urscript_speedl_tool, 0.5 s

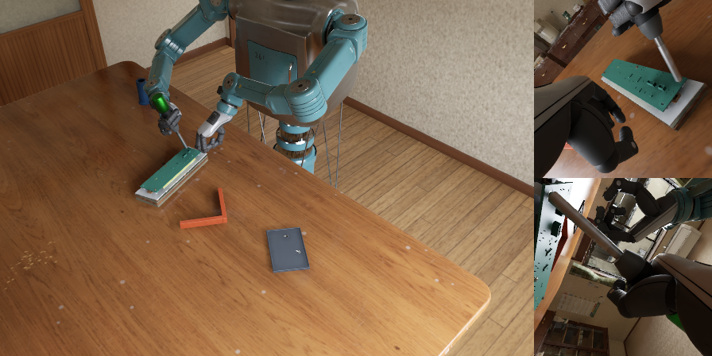R -332 892 1282, -29 16 -94, 89 -32 -32, 0, tips 35 64 103, 20 38 67, 5 38 67. L -184 972 1291, 0 100 0, 74 0 67, 2, tips 18 -35 106, 18 -60 108, 6 -43 74. Base. Camera 1044, -1 64 77, 100 1 0

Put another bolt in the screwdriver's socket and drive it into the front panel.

speedl(in_tool([-0.035, 0.013, -0.006, 0.00, 0.00, 0.00]), a=5) # right
rq_move(255) # right
set_thumb([0.000, 0.000, 0.000]) # right
set_index([0.000, 0.000, 0.000]) # right
set_middle([0.000, 0.000, 0.000]) # right
speedl(in_tool([0.000, 0.000, 0.000, 0.00, 0.00, 0.00]), a=5) # left
rq_move(250) # left
set_thumb([0.000, 0.000, 0.000]) # left
set_index([0.000, 0.000, 0.000]) # left
set_middle([0.000, 0.000, 0.000]) # left
set_base([0.000, 0.000, 0.000])
